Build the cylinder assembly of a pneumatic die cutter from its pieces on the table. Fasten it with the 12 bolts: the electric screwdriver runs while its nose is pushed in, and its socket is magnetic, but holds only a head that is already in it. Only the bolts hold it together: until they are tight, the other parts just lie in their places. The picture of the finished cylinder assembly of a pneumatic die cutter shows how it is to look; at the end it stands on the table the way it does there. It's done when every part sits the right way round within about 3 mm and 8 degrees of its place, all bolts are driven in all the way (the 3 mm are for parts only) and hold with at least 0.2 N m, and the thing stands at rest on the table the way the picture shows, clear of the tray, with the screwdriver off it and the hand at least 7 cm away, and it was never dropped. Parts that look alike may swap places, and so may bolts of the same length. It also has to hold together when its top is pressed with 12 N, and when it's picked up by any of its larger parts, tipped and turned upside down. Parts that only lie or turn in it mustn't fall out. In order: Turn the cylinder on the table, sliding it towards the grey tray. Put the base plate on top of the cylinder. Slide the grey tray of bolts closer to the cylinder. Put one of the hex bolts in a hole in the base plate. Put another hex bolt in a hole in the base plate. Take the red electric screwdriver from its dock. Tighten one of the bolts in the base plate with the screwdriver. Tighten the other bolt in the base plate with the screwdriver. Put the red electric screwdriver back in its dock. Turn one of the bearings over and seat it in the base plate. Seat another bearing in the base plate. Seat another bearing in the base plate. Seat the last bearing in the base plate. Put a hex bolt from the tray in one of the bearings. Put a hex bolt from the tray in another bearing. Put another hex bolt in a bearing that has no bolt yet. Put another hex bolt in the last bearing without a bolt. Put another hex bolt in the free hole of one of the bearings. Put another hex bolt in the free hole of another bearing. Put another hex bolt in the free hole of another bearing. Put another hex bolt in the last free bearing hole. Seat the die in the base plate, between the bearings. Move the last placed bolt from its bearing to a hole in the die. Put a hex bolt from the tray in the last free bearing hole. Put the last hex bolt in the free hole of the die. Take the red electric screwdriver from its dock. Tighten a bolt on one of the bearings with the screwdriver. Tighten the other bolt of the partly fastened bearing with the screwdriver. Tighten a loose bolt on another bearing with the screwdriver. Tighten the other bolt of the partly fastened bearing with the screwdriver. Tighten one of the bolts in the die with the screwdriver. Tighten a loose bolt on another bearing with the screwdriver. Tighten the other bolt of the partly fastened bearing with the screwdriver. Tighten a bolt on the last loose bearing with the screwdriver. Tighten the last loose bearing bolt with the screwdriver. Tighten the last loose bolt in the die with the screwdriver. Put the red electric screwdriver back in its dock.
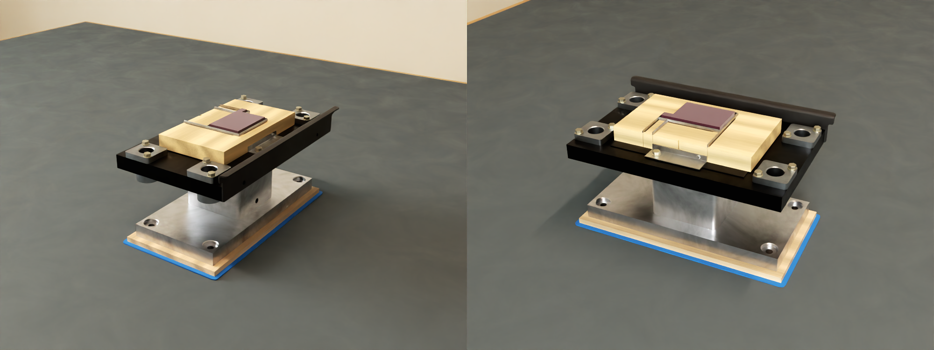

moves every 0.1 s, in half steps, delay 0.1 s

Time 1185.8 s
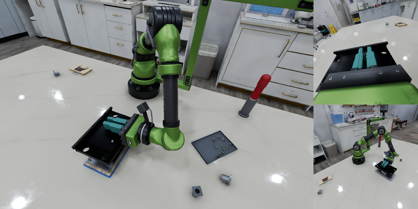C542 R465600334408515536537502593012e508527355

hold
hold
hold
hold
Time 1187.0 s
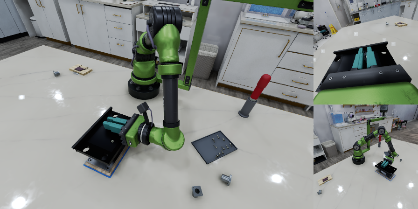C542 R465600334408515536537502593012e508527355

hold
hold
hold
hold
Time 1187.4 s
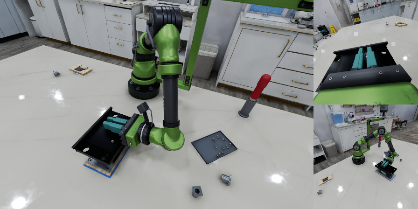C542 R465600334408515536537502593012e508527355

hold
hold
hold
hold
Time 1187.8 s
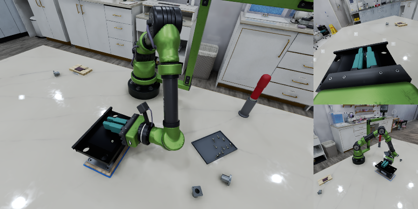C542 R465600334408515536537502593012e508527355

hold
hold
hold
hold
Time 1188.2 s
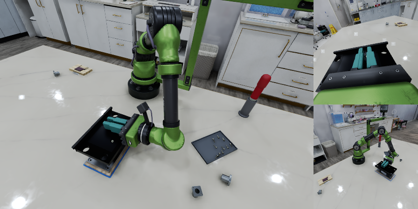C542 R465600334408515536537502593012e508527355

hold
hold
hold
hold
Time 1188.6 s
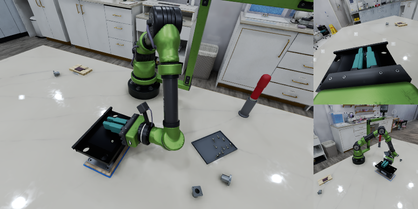C542 R465600334408515536537502593012e508527355

hold
hold
hold
hold
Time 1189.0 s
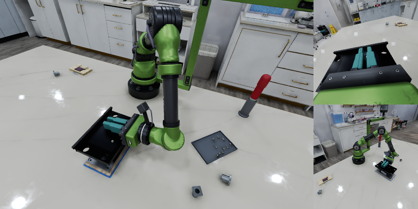C542 R465600334408515536537502593012e508527355

hold
hold
hold
hold
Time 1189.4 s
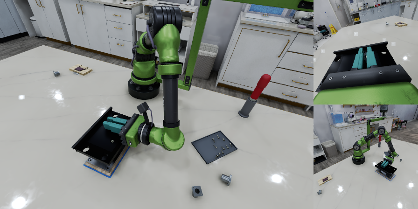C542 R465600334408515536537502593012e508527355

hold
hold
hold
hold
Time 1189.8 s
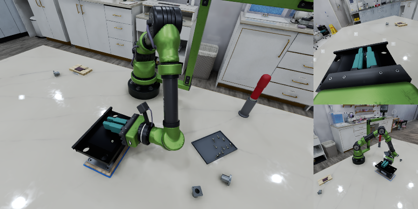C542 R465600334408515536537502593012e508527355

hold
hold
hold
hold
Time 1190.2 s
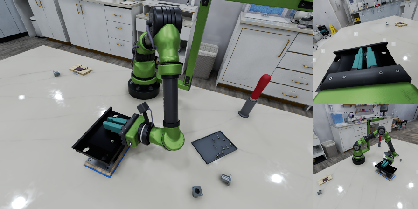C542 R465600334408515536537502593012e508527355

hold
hold
hold
hold
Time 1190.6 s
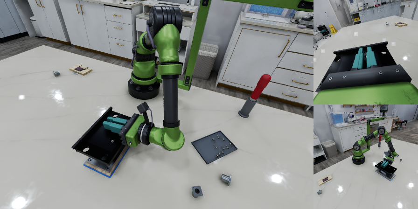C542 R465600334408515536537502593012e508527355

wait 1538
R502494498
R511476494
R524462488496500499500
R546464479487500496500
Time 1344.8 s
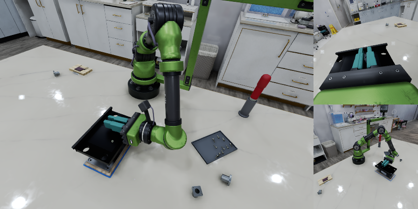C542 R467597333408516536537502593012e508525356

R563474474477498492500e511482520
R571484474469498491500
R573494476465500490540
R576496481466500488540
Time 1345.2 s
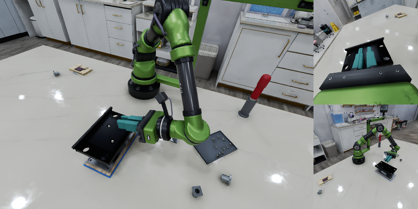C542 R480592328409528531536517591012e511521361

R576496483466500486540
R576496483466502486540
R578496483468506486540
R586496486468508484540
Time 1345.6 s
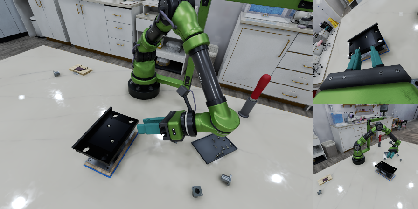C542 R497591324413544523540537584037e514519364

R591498491469508482500
R592496497471508481500
R593496502471510481500e511500506
R594496508471514481500
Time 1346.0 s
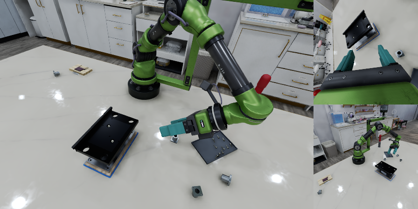C542 R517590323421559516551549571070e519519366

R591496514473516479500
R589494515475516478500
R587494515477518478500
R586496519479520478500
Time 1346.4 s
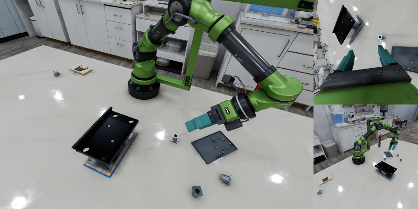C542 R537589325433574512567552553070e521519368

R585496523481520479500
R583496524482522477500
R581496526484524477500e503506496
R580496528486524477500
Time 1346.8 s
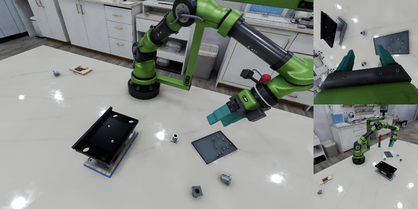C542 R556588330448585510582546534070e525520369

R576496529490526478500
R574496531492528476500
R574496533492528476500e500502500
R569492534494528477500
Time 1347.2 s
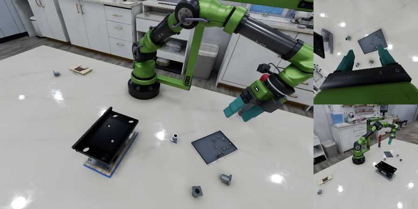C542 R572587337465593511594533513070e526521369

R563492533498530477500
R561492533500530478500
R561492533502530478500
R558490530503530480500
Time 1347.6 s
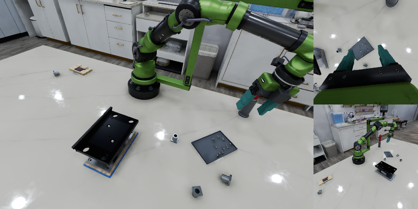C542 R587586344484598515598517491070e526520370

R557490534505530481500
R557496548507530481500
R555498560507526483500
R546502563504518487500
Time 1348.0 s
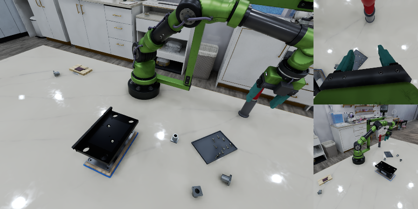C542 R598584352500598520596506472070e526520370

R538504563503512492500e499496504
R532506562501506496500e504504499
R530506562500502498500e509508497
R528508564e513512496
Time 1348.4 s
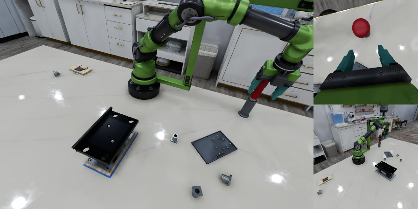C542 R607585368509597522593500462070e527519372

R525510555e514516492
R519506542
R511504528e507510495
R507502515
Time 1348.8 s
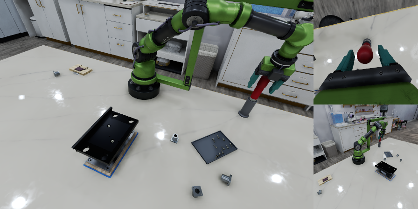C542 R612587378509597522593500462070e530521371

R505502505
hold
R500500502
hold
R500500500
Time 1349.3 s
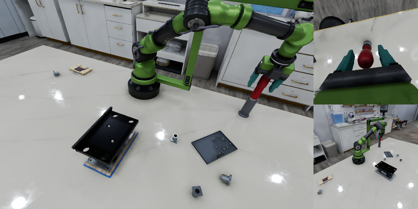C542 R613587380509597522593500462070e531523371

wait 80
R500502500500500500478
R500512502e499508492
R500522502
R500518502
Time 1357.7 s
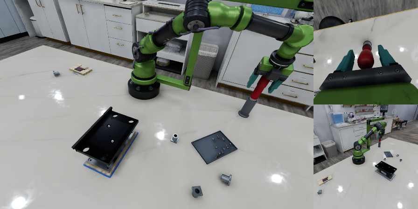C542 R613588380509597522593500462070e531523370

R500512500
hold
R502504502
R502502502
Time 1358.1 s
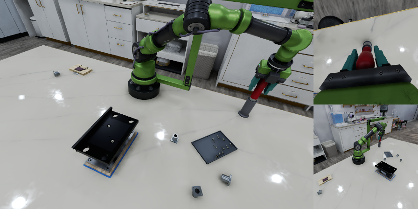C542 R613591380509597522593500462048e531524369

R500502500
R498500500500500500460
R500500500500500500460
R502500500500500500460
hold
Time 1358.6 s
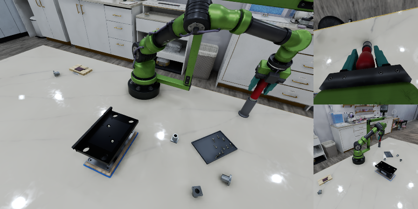C542 R613591380509597522593500462047e531524369

R500500500500500500460
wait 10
R500494500
R502480498
R502464498
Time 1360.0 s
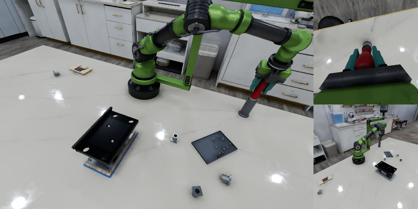C542 R613591380509597522593501462038e531524369

R504460499
R502468500
R500480500
R498490502
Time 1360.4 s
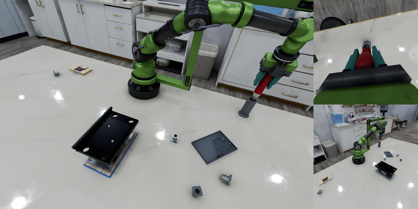C542 R614584380509597522593500462038e531522372

hold
hold
R500498498
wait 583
R500496500
R498492500502500498500
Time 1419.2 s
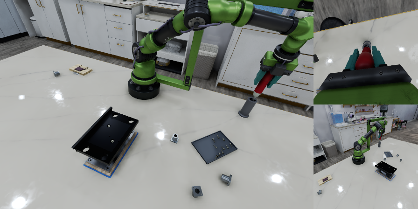C542 R614583380509597522593500462038e531522372

R498488500
R496488497502500498500
R497488495504500499500
R497488493504500499500
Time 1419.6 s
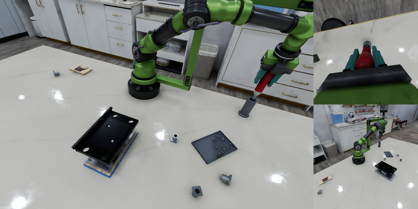C542 R613581380510597524593500462038e530521372

R499488494504500499500
R499488496507500497500
R497488495
R497488495502500498500
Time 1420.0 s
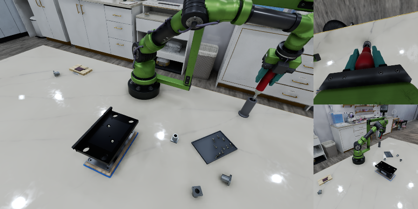C542 R613579379511595528593500462038e529522370

R499488496502500498500
R499488496504500499500
R498488498
R498488498
